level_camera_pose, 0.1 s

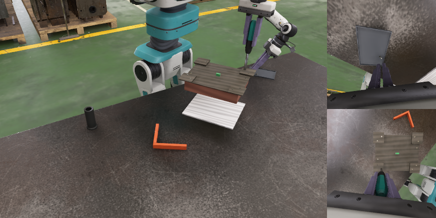R 354 481 1117, -2 100 -4, -81 0 58, 27. L 500 760 1411, -50 86 5, -11 -1 -99, 8. Base. Camera 802, 0 59 81, 100 0 0
R589620529498600496419500558027 L625690603450586505489499401008 B500500500

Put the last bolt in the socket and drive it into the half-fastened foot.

R589620529498600497419500558000 L625690603450586505489499401009
